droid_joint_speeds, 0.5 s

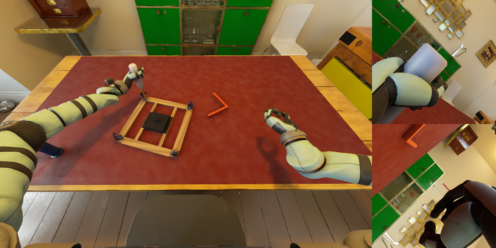R joints 36 96 -67 138 -27 -73 55, 472 -355 172, 84 -54 -1, 54 84 -5, 1, tips 15 29 90, 15 50 92, 6 36 62. L joints 64 54 -68 65 31 38 116, 686 181 185, 15 -99 8, -99 -15 -7, 0, tips 31 -55 85, 16 -29 61, 5 -28 60. Torso joints 194. Base. Head 0 46. Camera 169 0 540, 55 0 -84, 0 -100 0

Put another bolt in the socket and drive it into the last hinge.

[0.00, 0.00, 0.00, 0.00, 0.00, 0.01, 0.00, 0.98, 0.000, 0.000, 0.000, 0.000, 0.000, 0.000, 0.000, 0.000, 0.000, 0.00, -0.03, -0.02, -0.05, -0.02, 0.04, 0.00, 1.00, 0.000, 0.000, 0.000, 0.000, 0.000, 0.000, 0.000, 0.000, 0.000, 0.000, 0.000, 0.000, 0.000, 0.00, 0.00]
